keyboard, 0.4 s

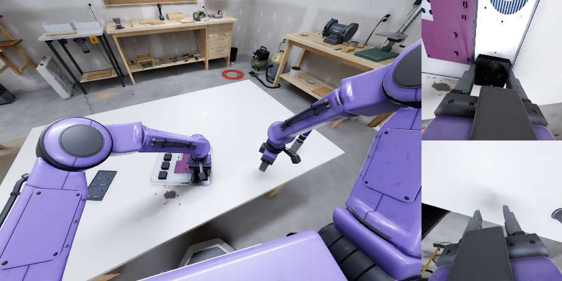R 252 565 347, 1 100 0, 57 -1 82, 49. L -48 619 332, -1 100 0, 100 1 -2, 68. Base. Camera 654, 0 75 66, 100 0 0

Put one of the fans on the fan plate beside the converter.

L> f3 x4
